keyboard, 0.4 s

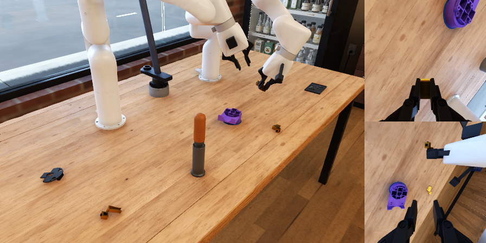R 240 405 1138, 48 87 -7, 86 -48 -13, 31. L 368 540 1224, -42 90 7, -90 -43 7, 17. Camera 645, 0 51 86, 100 0 0

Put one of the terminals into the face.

L> a15 r10 s23 i14 q22 j6 x17
